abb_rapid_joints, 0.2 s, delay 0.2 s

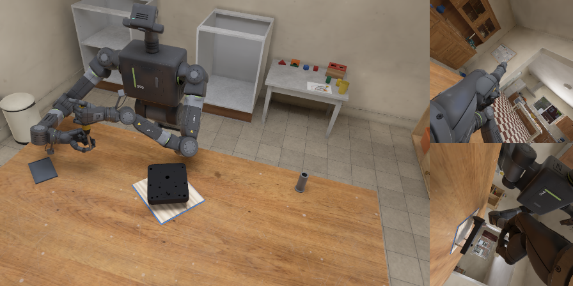R joints 36 37 -28 86 126 -93 -162, 429 -115 159, 28 94 -20, -96 28 0, 0, tips 17 40 107, 19 51 108, 7 45 62, -10 43 56, -22 42 51. L joints 43 7 -50 115 15 -29 108, 419 -178 369, -8 -99 12, -98 6 -19, 0, tips 66 -95 79, 21 -34 65, 6 -30 59, -11 -27 54, -29 -43 71. Torso joints 265. Base. Camera 1317 625 1126, -75 -17 -65, -27 96 7
T_ROB_R: MoveAbsJ [36.4,36.6,-27.6,86.3,126.3,-93.2,-162.0], vmax, fine, tool0;
T_ROB_R: g_MoveTo 0.0;
T_ROB_R: Set_thumb [17.4,39.7,106.9];
T_ROB_R: Set_index [19.1,51.3,108.3];
T_ROB_R: Set_middle [6.6,44.6,62.5];
T_ROB_R: Set_ring [-9.9,42.5,55.9];
T_ROB_R: Set_little [-21.9,41.6,50.7];
T_ROB_L: MoveAbsJ [42.5,7.3,-49.8,114.8,15.5,-29.3,107.5], vmax, fine, tool0;
T_ROB_L: g_MoveTo 0.0;
T_ROB_L: Set_thumb [65.6,-95.1,79.3];
T_ROB_L: Set_index [21.4,-34.2,64.6];
T_ROB_L: Set_middle [5.5,-30.2,58.9];
T_ROB_L: Set_ring [-11.1,-26.8,53.6];
T_ROB_L: Set_little [-28.7,-42.9,71.5];
Set_torso [264.7];
Set_base [0.0,0.0,0.0];

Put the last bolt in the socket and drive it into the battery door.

T_ROB_R: MoveAbsJ [35.3,37.1,-26.7,87.4,126.4,-91.9,-161.4], vmax, fine, tool0;
T_ROB_R: Set_thumb [18.5,53.8,97.9];
T_ROB_R: Set_index [23.1,35.8,96.0];
T_ROB_R: Set_middle [6.6,44.7,62.4];
T_ROB_R: Set_ring [-10.3,43.2,56.3];
T_ROB_R: Set_little [-21.6,41.6,50.7];
T_ROB_L: MoveAbsJ [42.8,7.3,-50.0,114.9,15.6,-29.7,107.5], vmax, fine, tool0;
T_ROB_L: g_MoveTo 0.5;
T_ROB_L: Set_thumb [63.9,-95.7,79.5];
T_ROB_L: Set_index [21.5,-34.9,62.1];
T_ROB_L: Set_middle [5.5,-32.7,57.5];
T_ROB_L: Set_ring [-11.4,-28.5,51.0];
T_ROB_L: Set_little [-28.8,-42.7,69.8];
